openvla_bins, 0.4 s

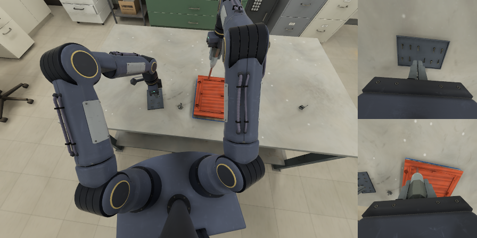R 188 -327 710, 0 45 89, 99 -12 7, 34. L -129 -137 791, 5 45 89, -15 -88 45, 2. Base. Camera 690, 0 -45 -89

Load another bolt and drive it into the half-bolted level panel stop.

128 128 131 128 128 128 2 168 111 122 140 206 89 0 128 128 128
